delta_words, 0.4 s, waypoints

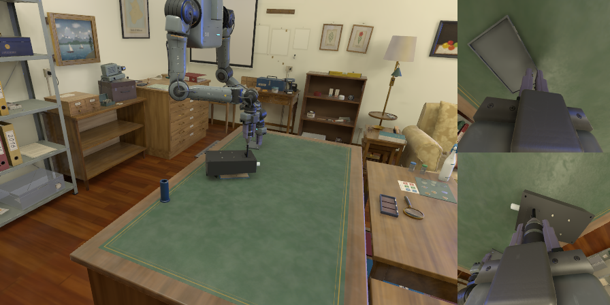R 131 500 1404, 2 100 -3, -80 0 -60, 37. L 248 711 1848, 5 100 4, 60 0 -80, 10. Base. Camera 750, 2 40 92, 100 -5 0

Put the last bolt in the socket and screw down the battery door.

R up 8 near 1 tipaway 0 close 10 L down 3 away 1 tipaway 2 tipright 3 open 1
